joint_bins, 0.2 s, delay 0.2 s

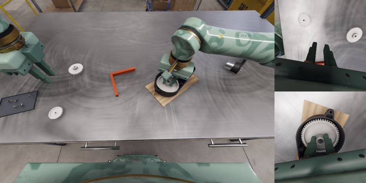R joints 98 39 -88 116 -132 108 -113, 476 -136 812, 1 2 -100, 41 91 2, 21. L joints 119 70 -92 127 139 -117 6, 429 299 912, 0 -1 -100, 100 -1 0, 20. Torso joints 182. Base. Head 0 60. Camera 207 0 1196, 50 0 -87, 0 -100 0

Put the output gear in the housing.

128 128 128 128 128 128 128 84 128 128 128 128 128 128 128 46 128 128 128 128 128 128
